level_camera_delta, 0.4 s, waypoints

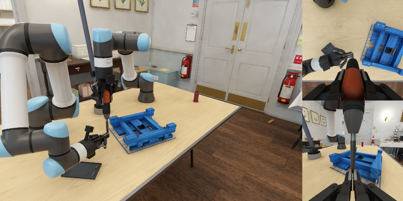R -205 517 775, 46 8 88, 89 0 -47, 2. L -194 325 793, 0 100 0, 68 0 74, 36. Camera 624, 1 38 92, 100 -4 0

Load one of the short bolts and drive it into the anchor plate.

R500499500500500500499 L500496500500500500465
